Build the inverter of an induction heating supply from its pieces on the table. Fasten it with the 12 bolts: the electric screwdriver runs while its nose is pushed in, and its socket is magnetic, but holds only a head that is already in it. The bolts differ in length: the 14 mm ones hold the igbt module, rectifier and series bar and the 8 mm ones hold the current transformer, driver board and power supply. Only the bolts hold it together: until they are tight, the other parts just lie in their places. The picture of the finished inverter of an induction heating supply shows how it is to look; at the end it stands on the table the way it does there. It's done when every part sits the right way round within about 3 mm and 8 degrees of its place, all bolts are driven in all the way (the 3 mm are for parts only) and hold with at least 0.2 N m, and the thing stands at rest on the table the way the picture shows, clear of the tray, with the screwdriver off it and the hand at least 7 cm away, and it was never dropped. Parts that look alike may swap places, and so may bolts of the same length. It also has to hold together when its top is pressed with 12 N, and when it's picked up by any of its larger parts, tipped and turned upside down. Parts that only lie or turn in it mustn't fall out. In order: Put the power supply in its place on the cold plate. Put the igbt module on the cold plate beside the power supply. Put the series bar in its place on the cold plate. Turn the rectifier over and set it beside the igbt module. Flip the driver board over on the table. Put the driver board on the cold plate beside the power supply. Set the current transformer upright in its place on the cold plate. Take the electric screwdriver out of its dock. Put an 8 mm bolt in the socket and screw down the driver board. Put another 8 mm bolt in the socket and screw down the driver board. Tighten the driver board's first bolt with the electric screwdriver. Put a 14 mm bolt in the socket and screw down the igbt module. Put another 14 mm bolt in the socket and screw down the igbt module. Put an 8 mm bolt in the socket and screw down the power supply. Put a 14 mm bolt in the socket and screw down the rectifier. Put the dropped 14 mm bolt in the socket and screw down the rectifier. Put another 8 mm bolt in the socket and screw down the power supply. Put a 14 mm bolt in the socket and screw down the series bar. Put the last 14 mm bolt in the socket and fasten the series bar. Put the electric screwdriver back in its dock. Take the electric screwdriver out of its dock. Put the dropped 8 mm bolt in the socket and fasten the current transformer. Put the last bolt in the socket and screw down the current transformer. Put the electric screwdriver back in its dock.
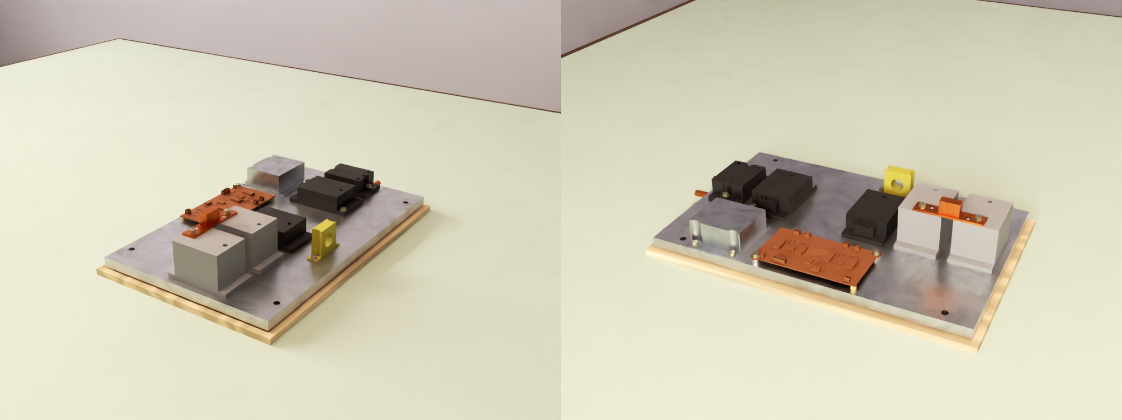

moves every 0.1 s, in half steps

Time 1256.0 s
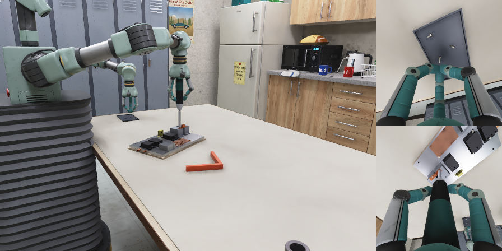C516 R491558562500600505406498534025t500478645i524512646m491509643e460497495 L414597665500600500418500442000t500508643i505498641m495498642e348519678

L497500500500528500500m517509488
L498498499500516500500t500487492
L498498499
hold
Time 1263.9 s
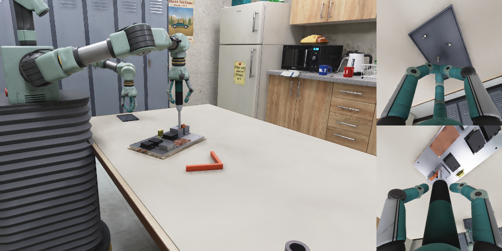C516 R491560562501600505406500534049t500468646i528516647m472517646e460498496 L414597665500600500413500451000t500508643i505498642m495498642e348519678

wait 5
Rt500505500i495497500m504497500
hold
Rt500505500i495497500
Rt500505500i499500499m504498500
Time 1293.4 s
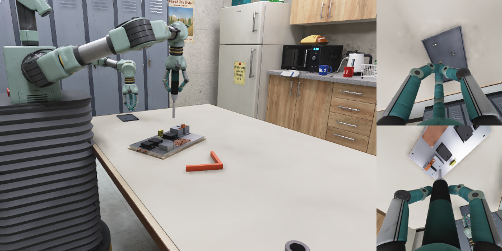C516 R485548566495599514408490538024t500477646i523514646m491505646e459493492 L417592658502600495423499436000t500505646i505499646m495496646e348518678

R422492541528516520500t501529483 L540466394475476490500
R417494545531518522500t501529483 L544470385471472489500
R416492543533518523500t501529483 L546472378468472490500
R415492545532518525500t501529483 L547474377468472490500
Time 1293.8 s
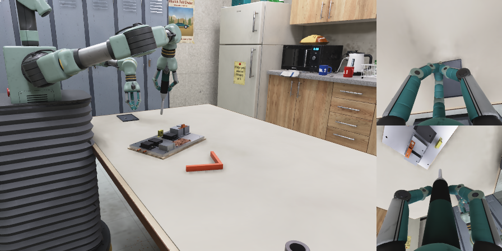C516 R472548573486594531414473543024t500477646i523514646m491505646e460499488 L425587641510598482433493427000t500505646i505499646m495496646e353520676

R416492543532518525500t501529483 L547476377468472490500
R421492543528516522500t501529483 L548476380469472493500
R429494538525514520500t501529483 L544476385469474493500
R443494533522510518500t501529483m533483469 L540478398472478495500
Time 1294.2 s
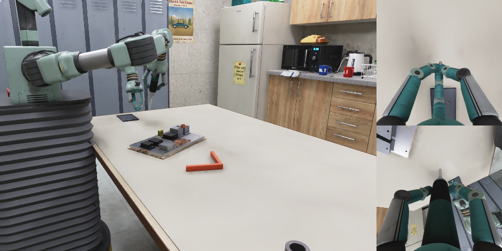C516 R461547580479587545422458545024t500477646i523514646m491504646e461506484 L432584624517594469443484420000t500505646i505499646m495496646e360525673

R453496526517508517500t501529483 L531482414476482496500
R465494519514506512500t501529483 L522486437481486496500
R474494513509504509500t501529483 L514490456487490498500
Rt501529483 L507494476
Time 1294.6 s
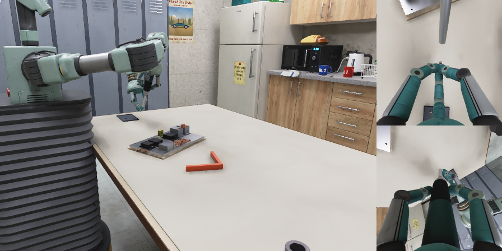C516 R453547585474580555428447544024t500477646i523514646m491504646e462511483 L438582609523588459451474417000t500505646i505499646m495496646e364529671

Rt501529483
Rt501529483
Rt501529483i463476471
Rt501529483
Rt501529483m533483470
Rt501529483
Rt501529483
Rt501529483
Rt501529483i463476470
Rt501529483m533484470
Rt501529483
Rt501529483
Rt501529483
Rt501529483
Rt501529483
Rt501529483
Rt501529483
Rt501529483
Rt501529483
Rt501529483
Rt501529483m533484471
Rt501529483
Rt501529483
Rt501529483i463475470
Rt501529483
Rt501529483
Rt501529483
Rt501529483
Rt501529483
Rt501529483i463475469
Rt501529483
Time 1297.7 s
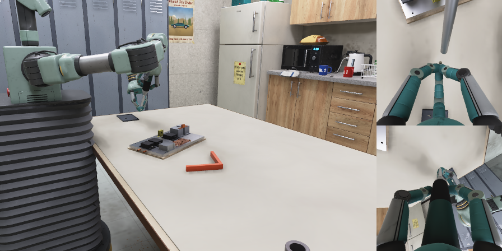C516 R452547585474579555429445544024t500477645i523514646m491504646e462511483 L438581608523588458452473417000t500505646i505499646m495496646e365529670

Rt501529483
Rt501529483m532485471
Rt501529483
Rt501529483
Rt501529483
Rt501529483
Rt501529483
Rt501529483
Rt501529483m532485472
Rt501529483
Rt501529483
Rt501529483
Rt501529483
Rt501529483
Rt501529483
Rt501529483
Rt501529483
Rt501529483
Rt501529483
Rt501529482
Rt501529482
Rt501529483i462475468
Rt501529483 L498494496
Rt501529483 L499490492
Rt501529483 L500482486
Rt501529483 L502478480
Rt501529483 L503474478
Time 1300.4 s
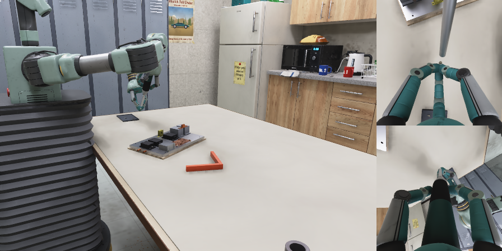C516 R452547585474579555429445544024t500477646i523514646m491504646e462511483 L439580607523588458452473417000t500505646i505499646m495496646e366528670

Rt501529483 L503478482
Rt501529483 L502482487
Rt501529483m532486473 L500488493
Rt501529483i462474468
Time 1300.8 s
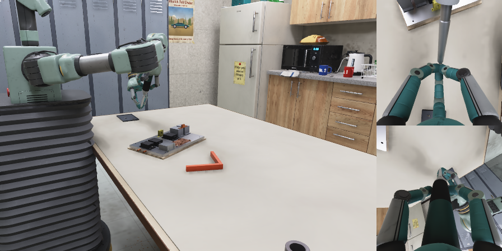C516 R453547585474579555429445544024t500477646i523514646m491504646e462511483 L439577604523588458452473417000t500505646i505499646m495496646e368527669

Rt501529483 L498494499
Rt501529483
Rt501529483
Rt501529483
Rt501529483
Rt501529483
Rt501529483
Rt501529483
Rt501529483
Rt501529483
Rt501529483
Rt501529483
Rt501529483
Rt501529483
Rt501529483
Rt501529483
Rt501529483 L498496499
Rt501529483
Rt501529483 L500496497
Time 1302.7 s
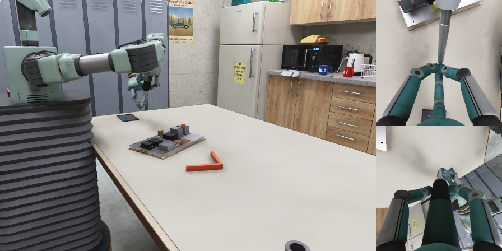C516 R452547585474579555429445544024t500477646i523514646m491504646e462511483 L440576604523588458452473417000t500505646i505499646m495496646e368527669

Rt501529483 L500494497
Rt501529483m531486474
Rt501529483
Rt501529483 L500496500
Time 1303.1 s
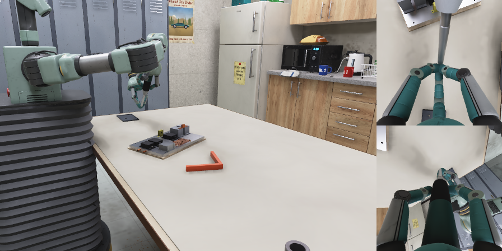C516 R453547585474579555429445544024t500477646i523514646m491504646e462511483 L440576604523588458452473417000t500505646i505499646m495496646e368526668

Rt501529483
Rt501529483
Rt501529483 L496496499
Rt501529483
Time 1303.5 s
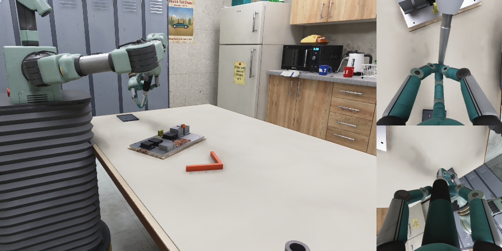C516 R453547585474579555429445544024t500477646i523514646m491504646e462511483 L440576604523588458452473417000t500505646i505499646m495496646e368526668

Rt501529483 L494496498
Rt501529483 L495498497
Rt501529483 L498498496
Rt501529483 L500500497
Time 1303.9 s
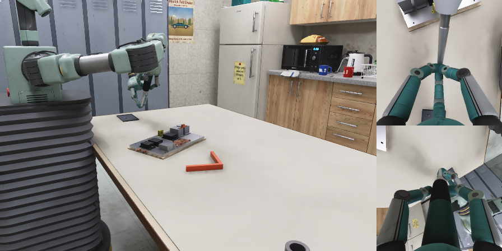C516 R452547585474579555429445544024t500477646i523514646m491504646e462511483 L440576603523588458452473417000t500505646i505499646m495496646e368526668

Rt501529483 L501498498
Rt501529483 L500498500
Rt501529483 L499496502
Rt501529483 L496494502
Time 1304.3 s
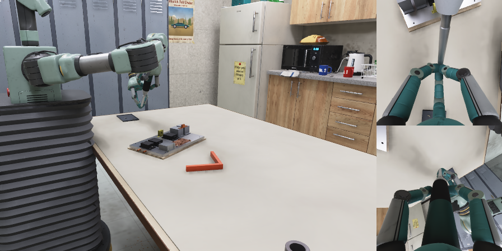C516 R453547585474579555429446544024t500477646i523514646m491504646e462511483 L440576604523588458452473417000t500505646i505499646m495496646e368526668

Rt501529483
Rt501529483 L494496498
Rt501529483i463474468
Rt501529483 L496500495
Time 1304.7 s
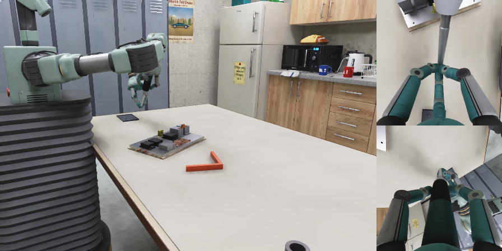C516 R452547585474579555429445544024t500477646i523514646m491504646e462511483 L440576604523588458452473417000t500505646i505499646m495496646e368526668

Rt501529483 L498500496
Rt501529483 L498498499
Rt501529483m531487475 L500496500
Rt501529483 L500494500
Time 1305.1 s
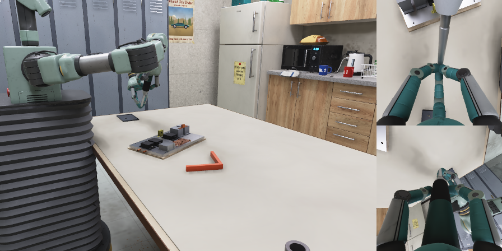C516 R453547585474579555429445544024t500477646i523514646m491504646e462511483 L440576603523588458452473417000t500505646i505499646m495496646e368526668

Rt501529483
Rt501529483
Rt501529483 L497498500
Rt501529483 L496502502
Rt501529483 L494508505
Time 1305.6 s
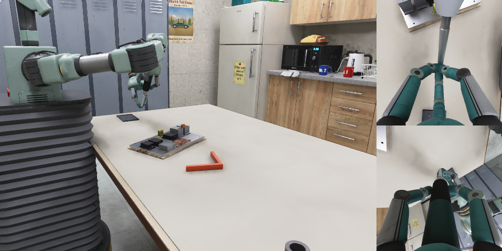C516 R453547585474579555429446544024t500477646i523514646m491504646e462511483 L440576603523588458452473417000t500505646i505499646m495496646e368526668

Rt501529483 L491514509
Rt501529483 L487518515
Rt501529483 L483524525
Rt501529483 L478530531
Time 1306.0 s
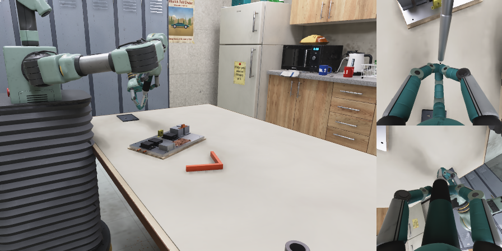C516 R452547585474579555429445544024t500477646i523514646m491504646e462511483 L439578605523588458452473417000t500505646i505499646m495496646e366528669

Rt501529483 L476532537
Rt501529483 L478526531
Rt501529483 L485514521
Rt501529483m530487475
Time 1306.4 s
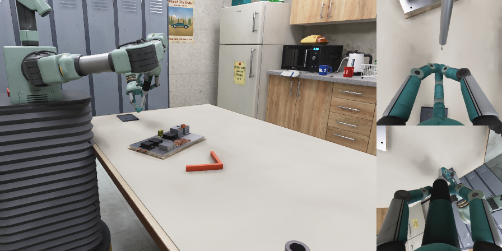C516 R452547586474579555429445544024t500477646i523514646m491504646e462511483 L436583611523588458452473417000t500505646i505499646m495496646e362530672

Rt501529483
Rt501529483
Rt501529483
Rt501529483
Rt501529483
Rt501529483
Rt501529483
Rt502529483
Rt502529483
Rt502529483
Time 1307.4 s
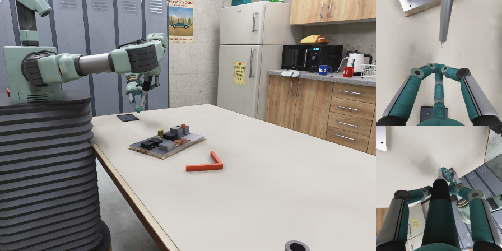C516 R452547585474579555429445544024t500477646i523514646m491504646e462511483 L436584611523588458452473417000t500505646i505499646m495496646e361531672

Rt502529483
Rt502529483
Rt502529483m530487476
Rt502529483
Rt502529483
Rt502529483
Rt502529483
Rt502529483
Rt502529483
Rt502529483
Rt502529483
Rt502529483
Rt502529483
Rt502529483
Rt502529483
Rt502529483
Rt502529483
Rt502529483
Rt502529483
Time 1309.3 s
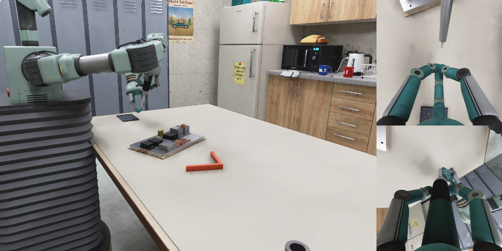C516 R452547585474579555429445544024t500477646i523514646m491504646e462511483 L436584611523588458452473417000t500505646i505499646m495496646e361531672

Rt502529483
Rt502529483
Rt502529483
Rt502529483m530488476
Rt502529483
Rt502529483
Rt502529483
Rt502529483
Rt502529483
R501496498498500499500t502529483 L496498502t500482488i477511482m524514481
R510494497497500498500t502529483m529488477 L493498507t500492494i488505491m513508490
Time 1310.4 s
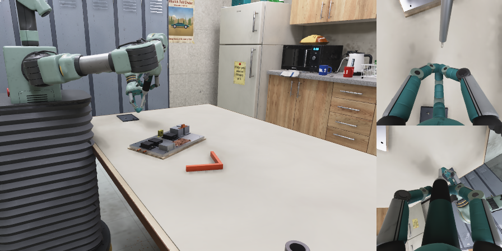C516 R453547585474579555429446544024t500478646i523514646m491505646e462511483 L436584611523588458452473417000t500505646i505499646m495496646e361531672

R525494493492500494500t502529483 L489498516499494502500t500503499i501498499m500501498
R541492487487500491500t502529483 L484498523498486506500t500507501i506495501m495498500
R560492481479500488500t502529483 L479498529496474512500
R579490477473500483500t502529483 L476500534496462519500
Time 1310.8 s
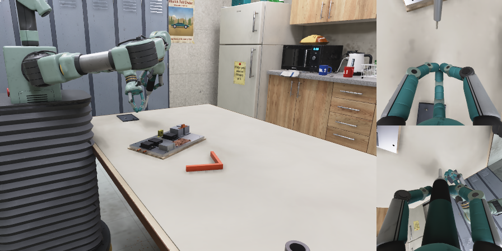C516 R457546584476582552427450546024t500478645i523514646m491505646e462508485 L434584614523588458456472415003t500510646i508496646m492495646e358531674

R597488473468500480500t502529483 L475500539494448525500
R607488470463500476500t502529483 L476502537491434533500
R613488467460502477500t502529483 L476502534491424538500
R615490466460502477500t502529483 L478502531491416540500
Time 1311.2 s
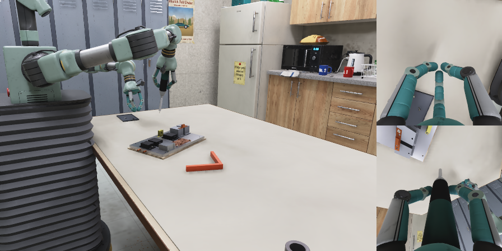C516 R475546579487593534422469554023t500478645i523514646m491505646e461500492 L430584621522590462492463407008t500512647i511494647m490494646e355530675

R609494467462502478500t502529483 L479502529492414539500
R599500470466500479500t502529483 L479502529492412539500
R584508474471500482500t502529483 L479502529494410537500
R567518478476500486500t502529483 L479502529494410537500
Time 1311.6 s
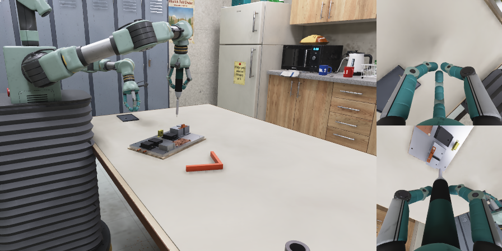C516 R492547574497599515420489559023t500478645i522515646m491505646e459494503 L427585626519593468543463418008t500512647i511494647m490494646e353529676

R546524483484500489500t502529483 L480502528495408535500
R527530490489500492500t502528483 L480502528496408534500
R512528494t502528483 L479502529497408532500
R502522497t502528483 L479502529498408530500
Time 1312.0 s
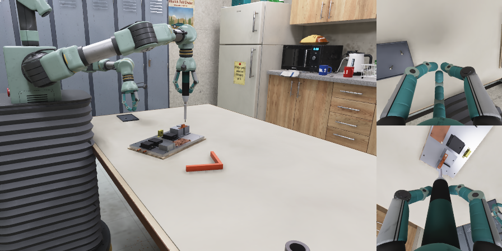C516 R499552572502600508419497559023t500478645i522515646m491505646e459495508 L424586631515595474583473451008t500512647i511494647m490494646e351529677

R500514497t502528483 L479502529498406530500
Rt502528483 L479502529499406529500
Rt502528483 L478502531500406527500
Rt502528483 L478502531500406524500
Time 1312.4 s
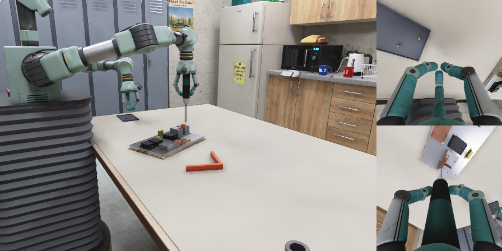C516 R499554572502600507420497559023t500478645i522515646m491505646e459496507 L421587636511597480599488500008t500512647i511494647m490494646e350529677

Rt502528483 L479502529501406523500
Rt502528483 L479502529501404523500
Rt502528483 L481502531502404521500
Rt502528484m529489478 L481504531503404520500
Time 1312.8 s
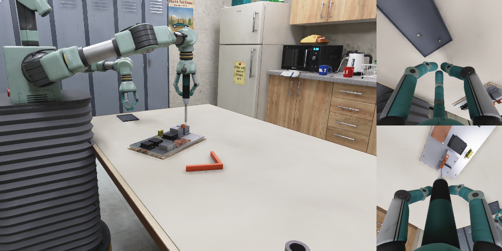C516 R499554572502600507420497559023t500478645i522515646m491505646e459496507 L418588640508598485590499544008t500512647i511494647m490494646e348530678

Rt502528484 L479504529505404518500
Rt502528484 L479504529506404516500
Rt502528483i464473469 L480504528507404515500
Rt502528483 L480504528508404513500
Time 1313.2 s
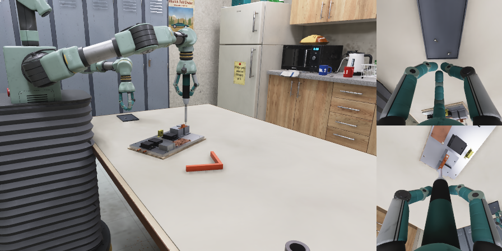C516 R499554572502600507420497559023t500478645i522515646m491505646e459496507 L415589646505599491555505583008t500512647i511494647m490494646e347532678

Rt502528484 L482504526506406512500
Rt502528484 L480508525508410510500
Rt502528483 L481514523507420507500
Rt502528483 L483524520507434507500
